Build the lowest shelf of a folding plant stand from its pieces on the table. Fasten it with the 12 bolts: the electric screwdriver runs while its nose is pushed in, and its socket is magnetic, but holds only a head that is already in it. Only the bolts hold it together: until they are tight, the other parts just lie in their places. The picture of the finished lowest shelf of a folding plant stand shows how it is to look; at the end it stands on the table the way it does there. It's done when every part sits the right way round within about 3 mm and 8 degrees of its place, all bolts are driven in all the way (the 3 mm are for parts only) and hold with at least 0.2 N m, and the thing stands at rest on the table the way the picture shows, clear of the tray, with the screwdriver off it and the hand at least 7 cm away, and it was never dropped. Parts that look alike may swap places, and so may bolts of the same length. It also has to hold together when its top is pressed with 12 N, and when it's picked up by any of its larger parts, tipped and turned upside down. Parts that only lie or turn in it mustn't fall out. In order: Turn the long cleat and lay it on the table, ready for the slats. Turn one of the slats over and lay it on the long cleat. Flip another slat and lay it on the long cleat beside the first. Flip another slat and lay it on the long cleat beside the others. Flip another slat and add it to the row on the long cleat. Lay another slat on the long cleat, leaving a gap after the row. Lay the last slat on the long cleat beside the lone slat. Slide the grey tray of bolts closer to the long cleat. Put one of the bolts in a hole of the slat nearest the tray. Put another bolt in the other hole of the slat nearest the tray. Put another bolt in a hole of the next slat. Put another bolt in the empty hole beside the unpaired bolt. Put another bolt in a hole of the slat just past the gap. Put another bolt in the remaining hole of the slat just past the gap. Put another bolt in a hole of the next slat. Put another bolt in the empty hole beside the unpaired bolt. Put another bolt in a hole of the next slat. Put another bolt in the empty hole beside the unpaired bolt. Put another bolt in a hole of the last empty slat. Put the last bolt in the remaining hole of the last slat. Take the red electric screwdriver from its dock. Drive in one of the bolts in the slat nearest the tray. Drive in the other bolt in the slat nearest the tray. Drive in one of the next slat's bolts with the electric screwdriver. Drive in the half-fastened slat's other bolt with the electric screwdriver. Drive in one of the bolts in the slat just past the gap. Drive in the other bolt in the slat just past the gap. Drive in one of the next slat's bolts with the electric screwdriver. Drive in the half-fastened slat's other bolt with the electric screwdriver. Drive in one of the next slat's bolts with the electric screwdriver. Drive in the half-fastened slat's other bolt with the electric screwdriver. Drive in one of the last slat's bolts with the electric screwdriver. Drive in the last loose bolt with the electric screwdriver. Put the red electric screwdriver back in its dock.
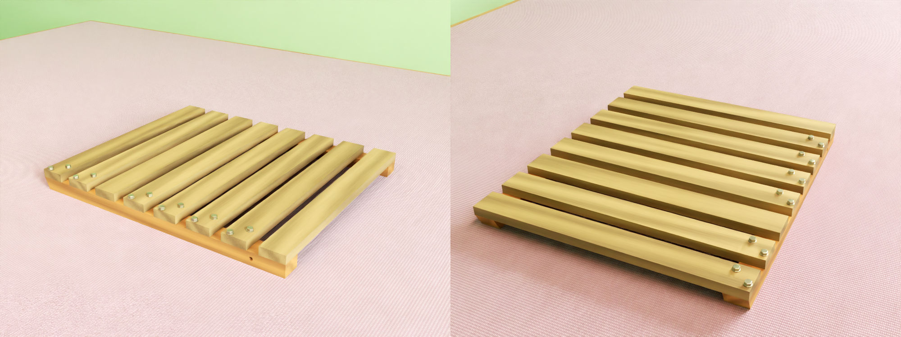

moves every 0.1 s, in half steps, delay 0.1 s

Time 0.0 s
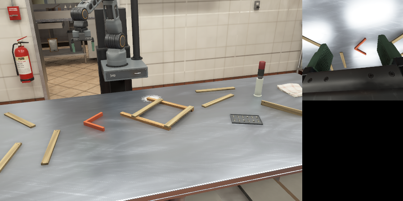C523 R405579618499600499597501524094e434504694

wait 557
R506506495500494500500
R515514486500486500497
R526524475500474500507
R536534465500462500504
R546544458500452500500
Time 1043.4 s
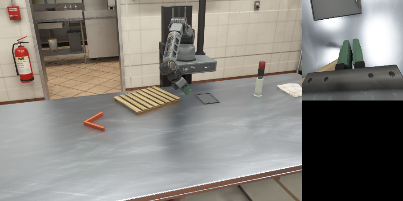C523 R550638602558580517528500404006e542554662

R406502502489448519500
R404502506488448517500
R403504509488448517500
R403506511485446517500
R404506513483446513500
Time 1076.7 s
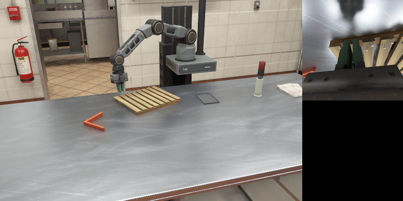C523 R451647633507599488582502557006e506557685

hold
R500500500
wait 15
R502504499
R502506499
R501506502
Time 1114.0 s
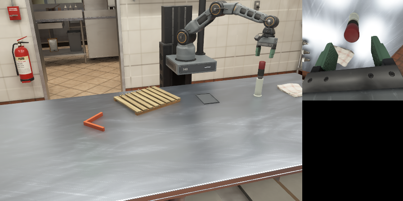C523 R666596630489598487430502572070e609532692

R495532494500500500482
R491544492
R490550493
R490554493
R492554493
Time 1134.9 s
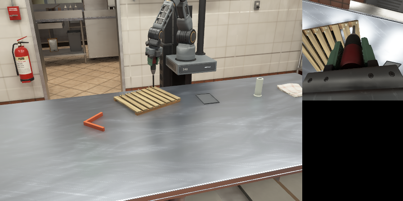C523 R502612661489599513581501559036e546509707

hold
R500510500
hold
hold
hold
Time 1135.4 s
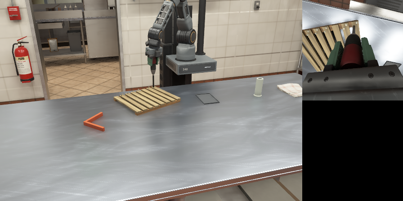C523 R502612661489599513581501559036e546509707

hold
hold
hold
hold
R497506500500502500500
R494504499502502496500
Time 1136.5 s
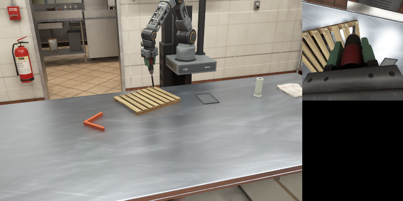C523 R497612658502598521581486557036e540513702

R474510482514500482500
R475512481514500482500
R477512483514500482500
R480510487510500487500
R486508491507500490500
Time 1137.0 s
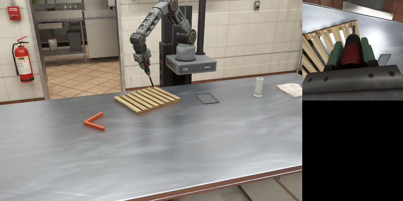C523 R490614653520592534576464554036e529524692

R488504494505500494500
R492500496
R500490503498498504500
R511476511496498511500
R528468524489500519500
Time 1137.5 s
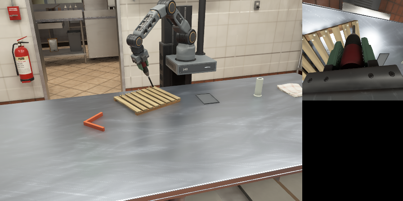C523 R488613652521591535575461554036e526528689

R544468537479500529500
R549474548476500534500
R548484549477500533500
R539492541482500526500
R529496528488500517500
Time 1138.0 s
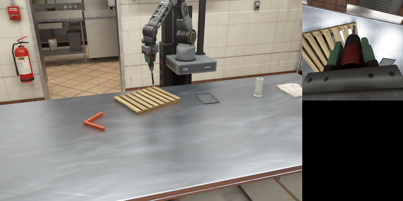C523 R499607663495598517581494558036e543510706

R517496515493500508500
R506498505498500504500
hold
R500498500500500500500
R500498500
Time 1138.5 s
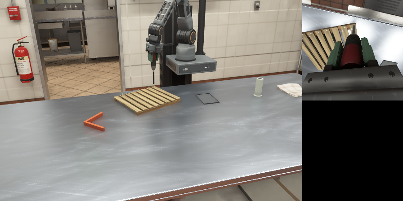C523 R502607666489599513581502558036e549507713

hold
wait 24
R500500500
R499506498
R499512498
R499512498
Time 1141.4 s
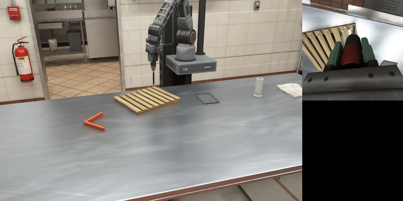C523 R502608666489599512582501558036e549507713

R500510500
R500510500
R500514500
R500514500
R500514500
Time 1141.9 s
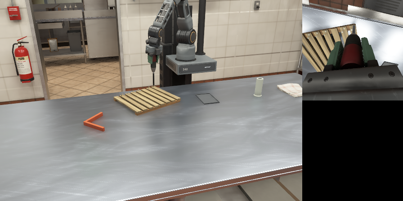C523 R502610666490599513581501558036e548508711

R500516500
R500512497
hold
R502514499
R500514500
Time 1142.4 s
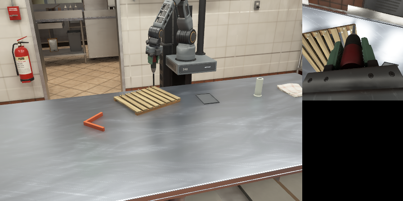C523 R502611666489599513581501558036e547508710

hold
hold
hold
hold
hold
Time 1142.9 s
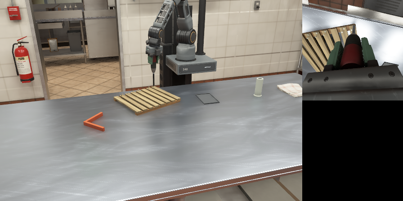C523 R502611666489599513581501558036e547508710

hold
hold
hold
R502512499
hold
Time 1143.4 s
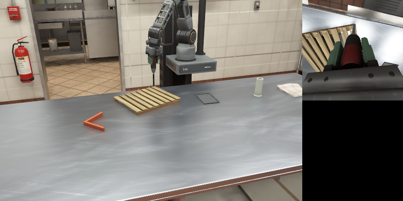C523 R502611666489599513581501558036e547508710

R500512500
hold
R500512500
hold
hold
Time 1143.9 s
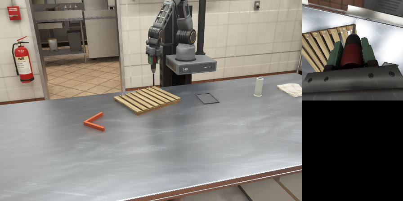C523 R502612666489599513581501558036e547508710

R499512498
hold
R502512499
hold
R500512500
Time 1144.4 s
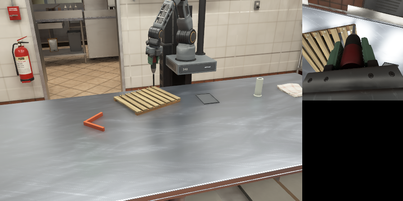C523 R502612666489599513581501558036e547508710

hold
hold
hold
R500512500
hold
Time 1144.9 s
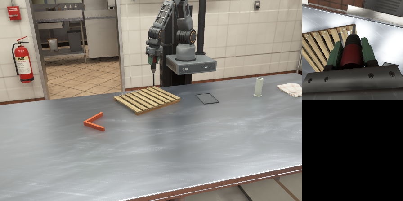C523 R502612666489599513581501558036e547508710

hold
hold
R499512498
hold
hold
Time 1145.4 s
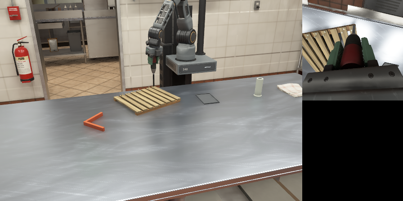C523 R502612666490599513581501558036e547508710

R500514500
hold
hold
hold
hold
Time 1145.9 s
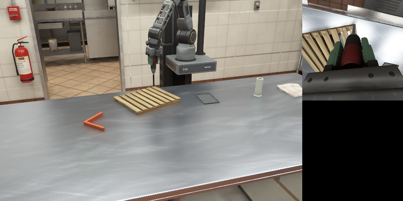C523 R502612666490599513581501558036e547508710

hold
hold
hold
hold
hold
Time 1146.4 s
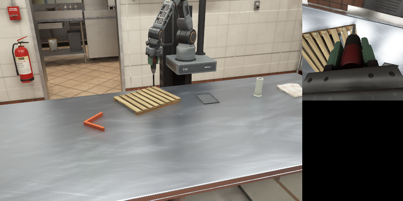C523 R502612666490599513581501558036e547508710

hold
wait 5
R498506497499500498500
R494500495501502494500
R483498488506502488500
R475504481509500483500
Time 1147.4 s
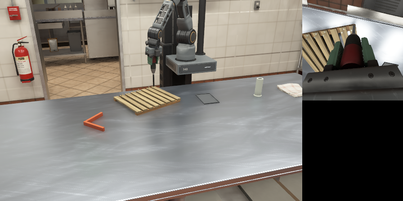C523 R502612665491599514581500558036e546509709

R473508478513500480500
R473508478513500480500
R473510481513500480500
R473512481511500481500
R474512482511500481500
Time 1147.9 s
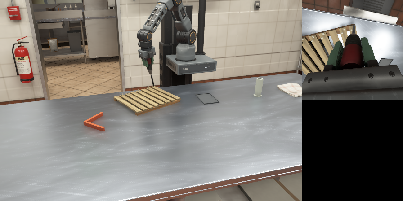C523 R494612660510596527579476556036e535516699

R477512483511500484500
R482510486509500488500
R488506491505500494500
R491500494500500497500
R495494496
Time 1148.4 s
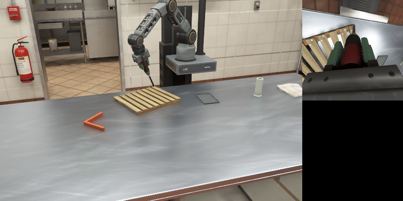C523 R489614656523590537575460553036e526526691

R505484504496500505500
R519474511493500510500
R531470521486500521500
R543472530480500530500
R548480533477500533500
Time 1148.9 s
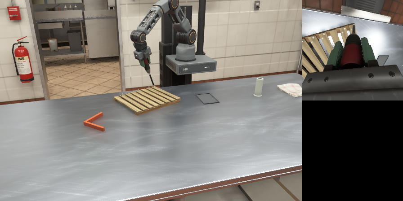C523 R491610658515594531578470555036e532519697

R543490533479500531500
R533496523483500523500
R524498515487500515500
R513498507493500508500
hold
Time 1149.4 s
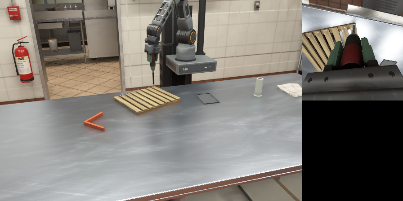C523 R501608665491599513582500558036e548507712

hold
hold
hold
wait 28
R500500500
R498504501
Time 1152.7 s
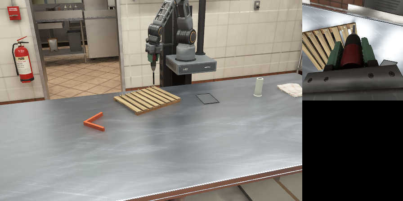C523 R502608666490599512582501558036e549507713

R498508501501500502500
R500508500
R503508500
R501510502
R500510500
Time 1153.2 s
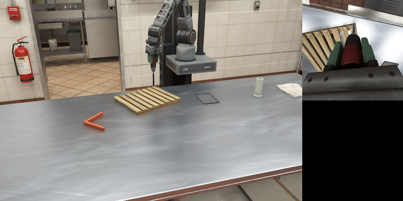C523 R502610666489599513582501558036e548507711

R500508500
R500510500
hold
R500508500
hold
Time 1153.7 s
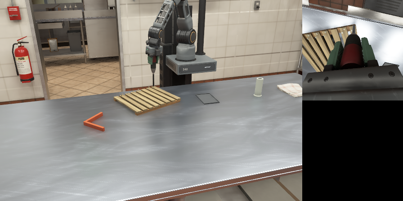C523 R502611666489599513582501558036e547508711

hold
R498506501
hold
R496506495
R499506498
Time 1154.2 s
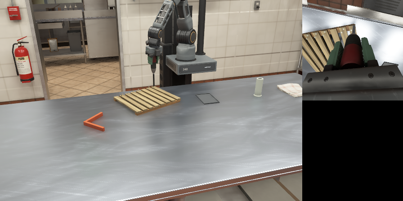C523 R502612666490599513582501558035e547508710

hold
R499506498
hold
hold
hold
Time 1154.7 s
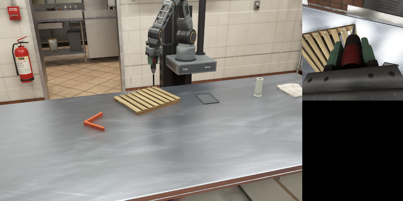C523 R502612666490599513582501558036e547508710

R500504500
hold
hold
R500506500
hold
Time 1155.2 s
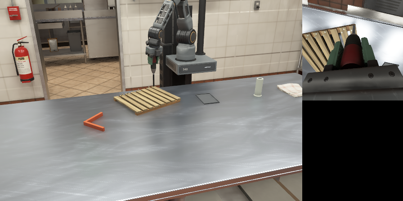C523 R502612666490599513582501558036e547508710

R498506501
hold
hold
R499506498
hold
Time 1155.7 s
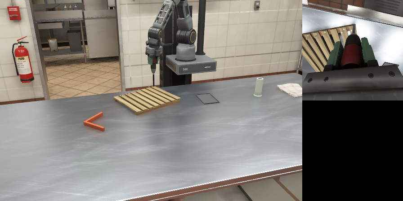C523 R502612666490599513582501558036e547508710

R499508498
hold
hold
hold
hold
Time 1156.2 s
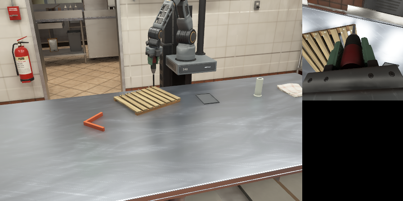C523 R502612666490599513582501558036e547508710

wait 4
R500508500
hold
hold
R498510501
hold
hold
hold
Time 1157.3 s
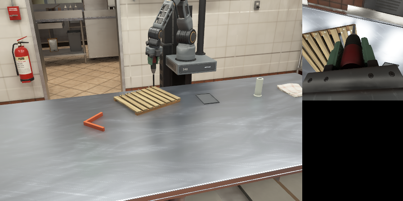C523 R502612666490599513582501558036e547508710

hold
hold
hold
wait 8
R499510498500500500500
R495508496500500497500
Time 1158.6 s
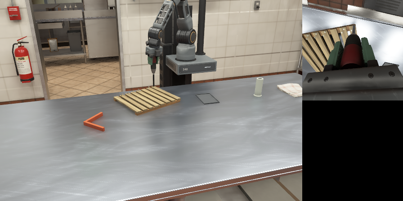C523 R502612666490599513582501558036e547508710

R491506492504500492500
R482506486507500487500
R477510483512500483500
R473512481513500480500
R473512481513500480500
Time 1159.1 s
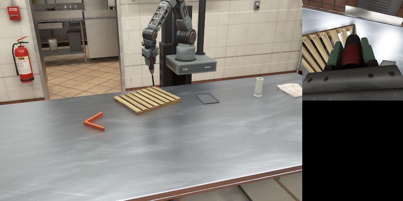C523 R498613663501598521581487557036e541511705

R473512481513500480500
R473514481514500482500
R477514483512500483500
R479512486509500486500
R484510489507500490500
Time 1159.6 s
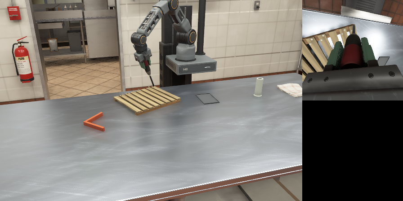C523 R490614658519592534576464554036e530522694

R488506491504500495500
R494502495502500499500
R497496500
R505482506493500508500
R513470507488500517500
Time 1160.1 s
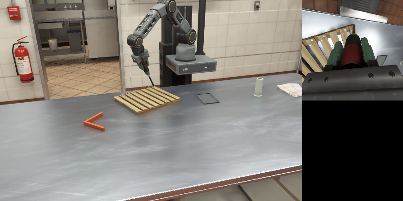C523 R488614656523590536575460553036e526526691

R519466505482500526500
R519472498477500533500
R515480493477500533500
R510488493479500529500
R507494492486500521500
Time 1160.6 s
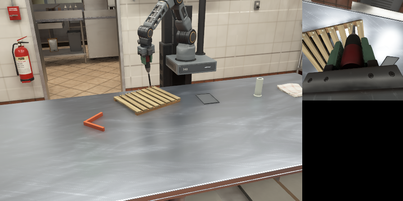C523 R492608656498598518581491557036e538514701

R504496495490500513500
hold
hold
hold
hold
hold
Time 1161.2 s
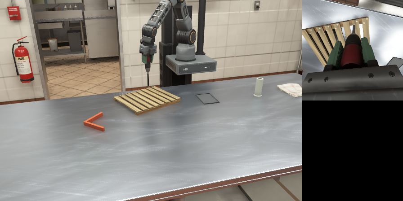C523 R493607655490599512582501558036e542511705

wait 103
R501500502
R501504502501500502500
R501506502
R500508500
R500508500
R500510500
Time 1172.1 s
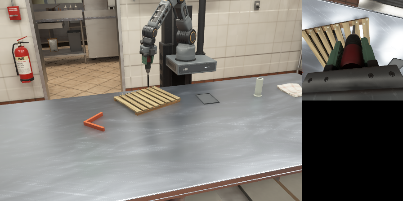C523 R493609656489599512582502558036e542511704

R501510502
R498512501
R498512501
hold
hold
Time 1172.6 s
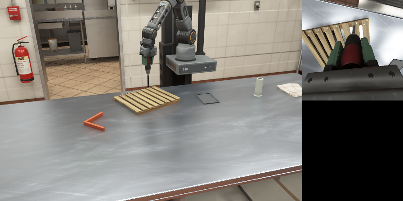C523 R493610656490599513582501558036e541512703

hold
R497510500
hold
hold
hold
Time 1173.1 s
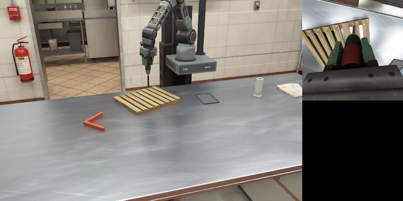C523 R493611656490599512582501558036e541512703

hold
R498508501
hold
hold
R500506500
